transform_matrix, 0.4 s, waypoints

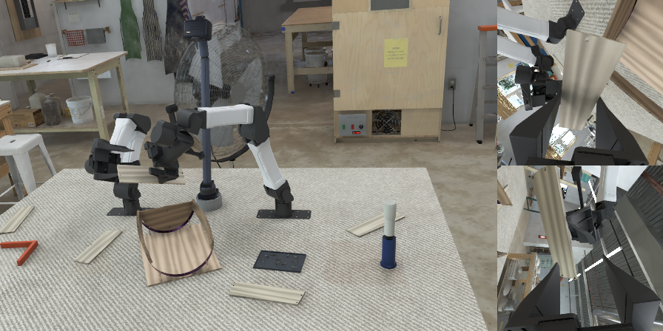R 270 -166 296, 51 80 31, -52 0 85, 75. L 287 -59 264, -17 -77 -61, 70 35 -63, 61. Camera 1657 535 852, -91 -20 -37, -18 98 -8
right matrix: -0.685 -0.520 0.509 0.270 0.596 0.000 0.803 -0.166 -0.418 0.854 0.310 0.296; gripper: 0.075
left matrix: -0.697 0.698 -0.165 0.287 0.531 0.347 -0.773 -0.059 -0.482 -0.626 -0.612 0.264; gripper: 0.061

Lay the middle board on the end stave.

right matrix: -0.686 -0.519 0.510 0.270 0.597 0.000 0.802 -0.166 -0.416 0.855 0.310 0.296
left matrix: -0.558 0.830 0.013 0.309 0.739 0.504 -0.448 -0.019 -0.378 -0.240 -0.894 0.187; gripper: 0.057
